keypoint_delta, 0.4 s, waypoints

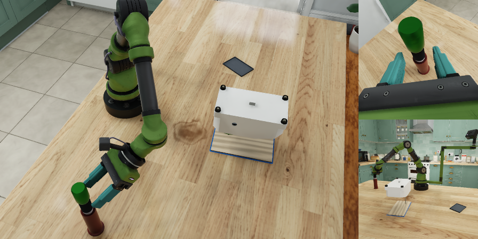R -214 732 416, -71 56 -42, -51 0 86, 56. Camera 904, 0 74 67, 100 0 0

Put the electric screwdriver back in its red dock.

R505458502
